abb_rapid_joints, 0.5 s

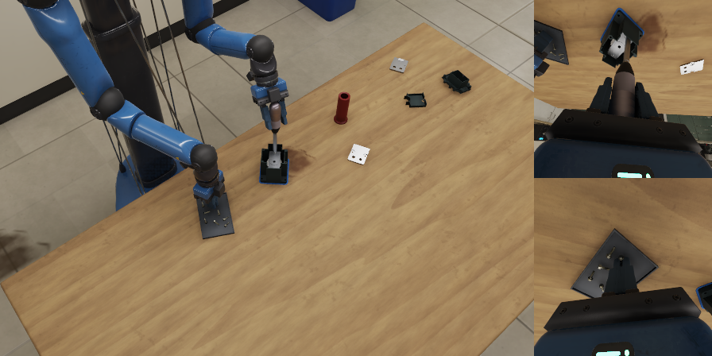R joints -22 9 78 0 -86 -1, 461 -62 15, 2 0 -100, -40 92 0, 3. L joints 1 -10 127 7 -89 -15, 456 195 196, 46 -12 -88, 26 96 1, 39. Torso joints 742. Base. Camera 1246 -477 1359, -45 37 -81, 63 77 -1
T_ROB_R: MoveAbsJ [-22.0,9.0,77.6,-0.1,-85.8,-1.3], vmax, fine, tool0;
T_ROB_R: g_MoveTo 2.8;
T_ROB_L: MoveAbsJ [1.1,-9.9,126.6,7.3,-89.4,-14.7], vmax, fine, tool0;
T_ROB_L: g_MoveTo 38.9;
Set_torso [742.4];
Set_base [0.0,0.0,0.0];

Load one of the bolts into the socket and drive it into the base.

T_ROB_R: MoveAbsJ [-22.0,9.1,77.5,-0.1,-85.9,-1.3], vmax, fine, tool0;
T_ROB_R: g_MoveTo 0.1;
T_ROB_L: MoveAbsJ [1.3,-10.0,125.9,7.6,-89.1,-14.8], vmax, fine, tool0;
T_ROB_L: g_MoveTo 1.3;
